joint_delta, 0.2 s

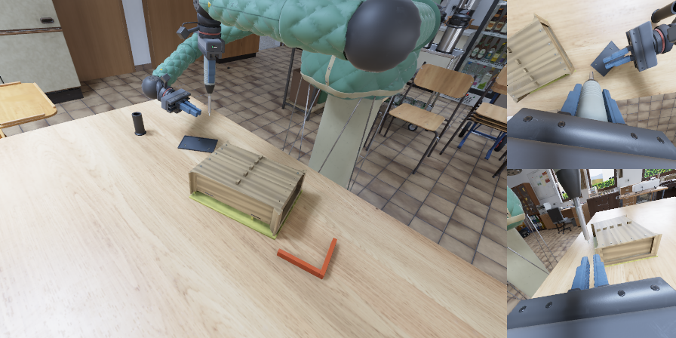R joints 54 46 -72 94 -35 71 -94, 688 -99 167, -46 87 -19, 88 47 0, 9. L joints 94 27 -93 113 92 -87 -105, 657 -47 315, 1 -1 -100, -19 -98 1, 37. Torso joints 727. Base. Camera 1028 725 621, -48 -61 -63, -83 55 9

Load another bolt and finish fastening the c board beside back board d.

R506528490527463419535501 L504539502537503496522490 T501 B500500500
